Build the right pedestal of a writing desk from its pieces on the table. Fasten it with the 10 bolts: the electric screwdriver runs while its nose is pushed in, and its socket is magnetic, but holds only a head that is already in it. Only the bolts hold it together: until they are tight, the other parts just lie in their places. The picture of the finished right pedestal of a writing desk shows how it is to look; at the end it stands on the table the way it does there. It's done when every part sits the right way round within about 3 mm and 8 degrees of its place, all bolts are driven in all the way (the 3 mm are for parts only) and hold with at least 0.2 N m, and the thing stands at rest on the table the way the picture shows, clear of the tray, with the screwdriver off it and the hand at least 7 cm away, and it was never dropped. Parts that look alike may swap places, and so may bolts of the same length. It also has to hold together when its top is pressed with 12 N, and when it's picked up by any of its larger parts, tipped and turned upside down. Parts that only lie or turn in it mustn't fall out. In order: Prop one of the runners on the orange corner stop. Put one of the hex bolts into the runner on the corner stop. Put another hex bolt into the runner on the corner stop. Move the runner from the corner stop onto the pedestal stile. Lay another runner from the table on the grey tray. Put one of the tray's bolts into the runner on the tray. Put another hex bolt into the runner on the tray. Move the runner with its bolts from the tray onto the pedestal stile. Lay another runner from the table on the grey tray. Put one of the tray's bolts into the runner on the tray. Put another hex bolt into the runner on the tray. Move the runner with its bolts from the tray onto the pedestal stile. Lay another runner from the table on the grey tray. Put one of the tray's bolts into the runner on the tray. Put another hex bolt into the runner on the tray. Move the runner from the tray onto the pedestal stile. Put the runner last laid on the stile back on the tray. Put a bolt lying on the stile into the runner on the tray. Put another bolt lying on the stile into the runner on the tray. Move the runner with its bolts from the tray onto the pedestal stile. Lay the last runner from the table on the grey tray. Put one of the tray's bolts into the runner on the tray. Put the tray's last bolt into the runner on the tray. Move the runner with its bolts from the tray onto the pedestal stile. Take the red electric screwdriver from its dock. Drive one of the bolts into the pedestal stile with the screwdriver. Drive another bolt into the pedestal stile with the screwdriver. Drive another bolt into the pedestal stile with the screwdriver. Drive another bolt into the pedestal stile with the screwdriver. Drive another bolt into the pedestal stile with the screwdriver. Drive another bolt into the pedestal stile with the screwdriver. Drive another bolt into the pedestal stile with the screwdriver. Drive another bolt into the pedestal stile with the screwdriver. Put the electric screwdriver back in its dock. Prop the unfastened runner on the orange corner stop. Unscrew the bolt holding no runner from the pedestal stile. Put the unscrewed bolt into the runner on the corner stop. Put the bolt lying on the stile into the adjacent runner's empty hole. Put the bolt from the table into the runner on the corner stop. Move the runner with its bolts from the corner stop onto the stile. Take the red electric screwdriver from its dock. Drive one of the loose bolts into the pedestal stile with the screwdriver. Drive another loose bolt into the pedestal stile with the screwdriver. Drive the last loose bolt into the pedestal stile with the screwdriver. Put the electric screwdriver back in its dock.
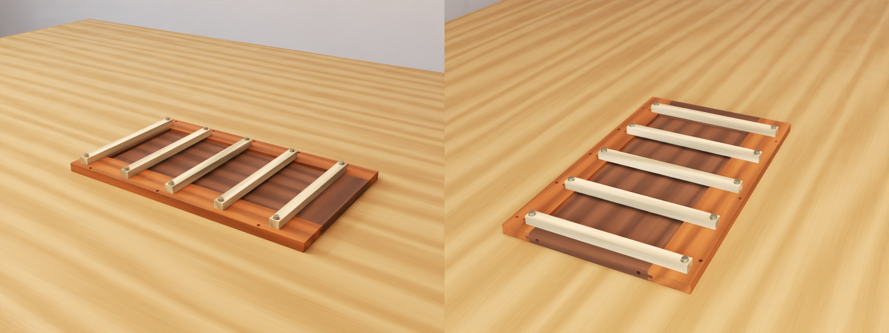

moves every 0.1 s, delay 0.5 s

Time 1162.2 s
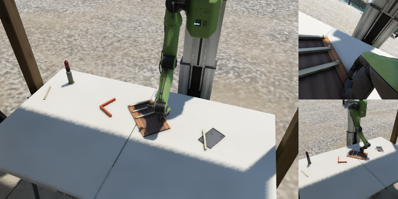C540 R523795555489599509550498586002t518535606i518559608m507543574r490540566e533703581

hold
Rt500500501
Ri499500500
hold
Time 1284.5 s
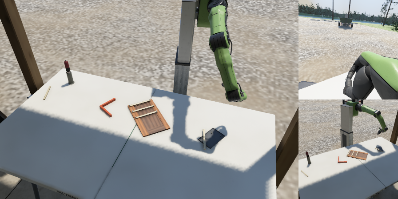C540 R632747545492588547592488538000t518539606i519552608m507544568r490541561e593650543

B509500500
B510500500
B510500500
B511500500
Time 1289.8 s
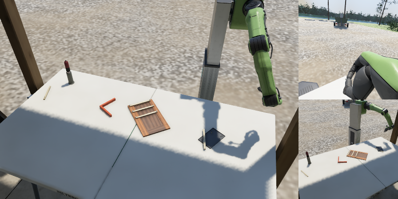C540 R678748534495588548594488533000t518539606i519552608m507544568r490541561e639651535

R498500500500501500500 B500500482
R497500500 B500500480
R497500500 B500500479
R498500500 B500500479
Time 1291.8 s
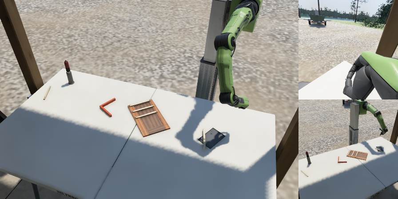C540 R633748532511588547599488499000t518539606i519552608m507544568r490541561e597652547

B500500477
R502499500 B500500477
B500500478
R502499500 B500500480
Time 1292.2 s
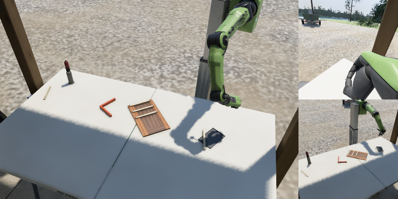C540 R625748533514588546599488493000t518539606i519552608m507544568r490541561e591652550

B500500480
R502500500500499500500 B500500481
R502500500 B500500481
R502499500 B500500483
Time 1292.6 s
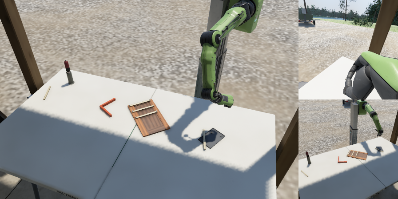C540 R615748536518588545598488485000t518539606i519552608m507544568r490541561e581652556

R502499500 B500500483
R502500500 B500500485
R502500500 B500500486
R503499499 B500500487
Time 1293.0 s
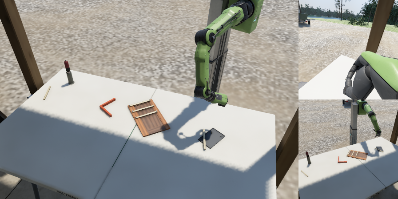C540 R608748538520588544597488480000t518539606i519552608m507544568r490541561e576652560

R503499499500499500500 B500500488
B500500489
R502500500 B500500490
R503500500 B500500492
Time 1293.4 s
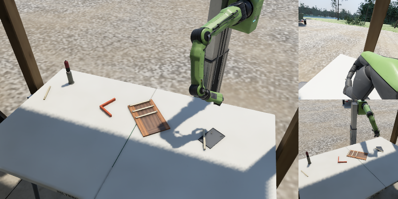C540 R603748540522588543596488475000t518539606i519552608m507544568r490541561e571652563

R504499499500499500500 B500500493
R503499499 B500500495
R503500499 B500500496
R503500499 B500500497
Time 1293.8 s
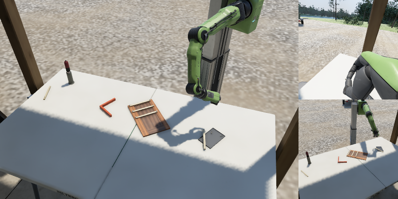C540 R599748542523588542595488473000t518539606i519552608m507544568r490541561e568651565

R503499499500499500500
R502499499
R502500499
R502500499
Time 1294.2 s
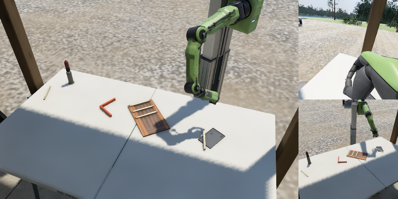C540 R598748542524588542595488472000t518539606i519552608m507544568r490541561e567651566

hold
hold
hold
hold
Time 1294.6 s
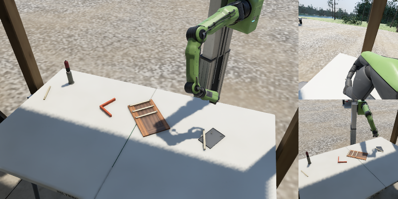C540 R599747542524588542595488472000t518539606i519552608m507544568r490541561e567651566

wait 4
R500503500
R500511500e500511500
R500519500e500519500
R500525500e500524500
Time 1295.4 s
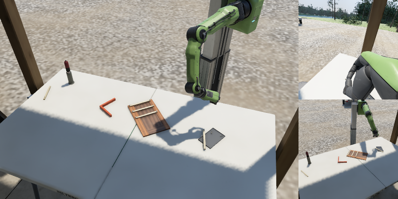C540 R599747542524588542595488472000t518539606i519552608m507544568r490541561e567651566

R500528499e500527500
R500527499e500528500
R500524499e501527499
R501519499e501522499
R501511499
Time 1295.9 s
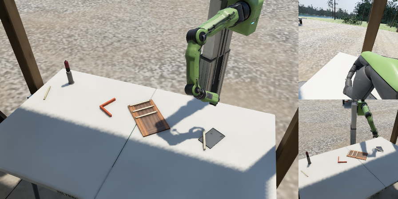C540 R599753542524588542595488472000t518539606i519552608m507544568r490541561e567658566

R500503499
hold
hold
hold
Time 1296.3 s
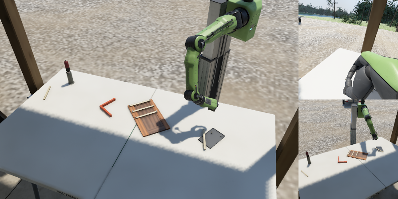C540 R599764542523588541595488472000t518539606i519552608m507544568r490541561e567668566

hold
hold
R500505501
R500512501e500512500
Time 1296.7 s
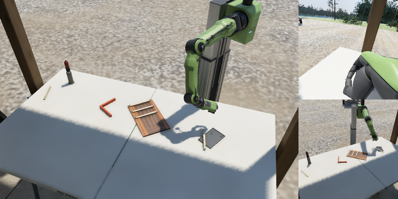C540 R599765542524588542595488472000t518539606i519552608m507544568r490541561e567669566

R500520500e500520500
R500526499e500526500
R500528499e500528500
R500527499e501529499
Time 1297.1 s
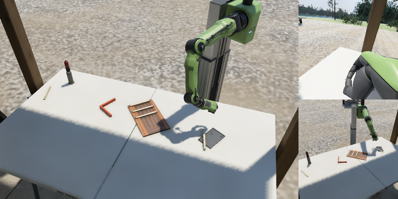C540 R599766542524588542595488472000t518539606i519552608m507544568r490541561e567670566

R501523499e501526499
R501517499e501520499
R500508499
R500501500500500500500
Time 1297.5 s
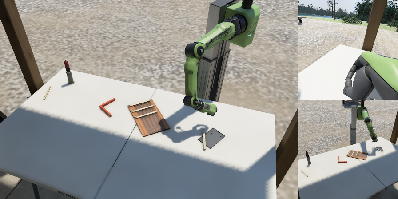C540 R599775542523588541595488472000t518539606i519552608m507544568r490541561e567679566

hold
hold
hold
hold
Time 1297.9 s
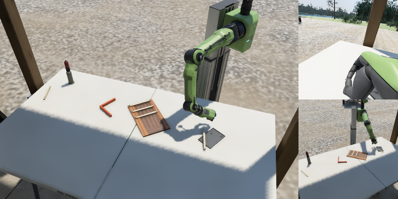C540 R599783542524588542595488472000t518539606i519552608m507544568r490541561e567686566

R500500500
hold
R500500500
R499500497497499500500
